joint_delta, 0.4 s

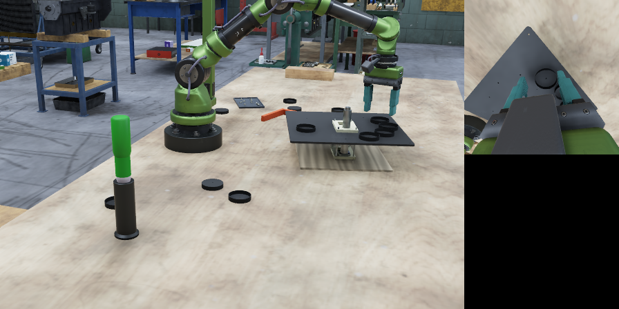R joints -6 44 16 68 -34 82 -75, 514 139 121, 0 1 -100, 96 -29 0, 63. Camera 563 -1418 504, -28 90 -33, 95 30 1

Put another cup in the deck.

R447497533514532454557505
